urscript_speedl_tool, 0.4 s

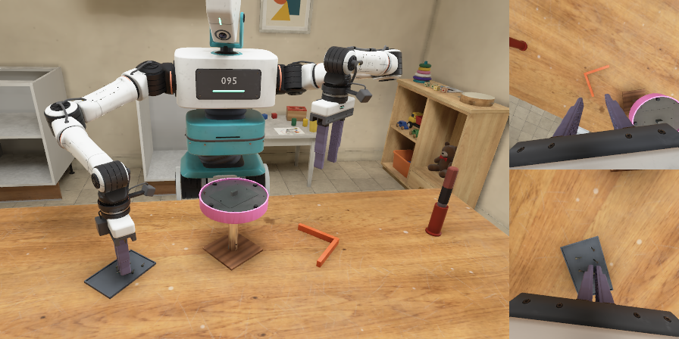R -301 627 694, 0 100 0, 55 0 -83, 6. L 207 387 866, 0 100 0, -70 0 -72, 52. Base. Camera 655, 2 44 90, 100 -4 0

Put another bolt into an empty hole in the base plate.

speedl(in_tool([0.097, 0.066, -0.155, -0.20, 0.35, 0.19]), a=5) # right
rq_move(255) # right
speedl(in_tool([0.000, 0.000, 0.000, 0.00, 0.00, 0.00]), a=5) # left
rq_move(151) # left
set_base([0.000, 0.000, 0.000])
